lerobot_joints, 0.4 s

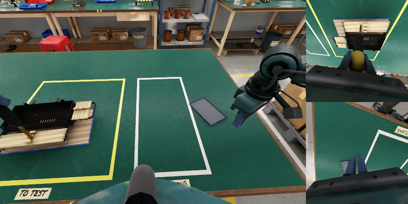R joints 89 70 -91 121 -91 89 -158, 379 -289 147, -1 1 -100, -50 87 1, 9. L joints 70 93 -57 121 88 -76 20, 413 395 244, 43 -8 -90, 17 98 0, 35. Torso joints 350. Base. Camera 111 -4 520, 70 -4 -71, -6 -100 0
{"right_j1.pos": 89.0, "right_j2.pos": 69.6, "right_j3.pos": -90.9, "right_j4.pos": 121.0, "right_j5.pos": -91.1, "right_j6.pos": 88.5, "right_j7.pos": -158.4, "right_grip.pos": 8, "left_j1.pos": 69.9, "left_j2.pos": 92.6, "left_j3.pos": -57.3, "left_j4.pos": 121.3, "left_j5.pos": 88.5, "left_j6.pos": -75.6, "left_j7.pos": 19.9, "left_grip.pos": 32, "t1.pos": 350.1, "forward.pos": 0.0, "left.pos": 0.0, "turn_left.pos": 0.0}

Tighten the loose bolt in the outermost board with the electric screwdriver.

{"right_j1.pos": 89.0, "right_j2.pos": 69.6, "right_j3.pos": -90.9, "right_j4.pos": 121.0, "right_j5.pos": -91.1, "right_j6.pos": 88.5, "right_j7.pos": -158.4, "right_grip.pos": 8, "left_j1.pos": 70.8, "left_j2.pos": 80.2, "left_j3.pos": -55.1, "left_j4.pos": 127.7, "left_j5.pos": 81.6, "left_j6.pos": -83.1, "left_j7.pos": 36.2, "left_grip.pos": 0, "t1.pos": 350.2, "forward.pos": 0.0, "left.pos": 0.2, "turn_left.pos": 0.0}
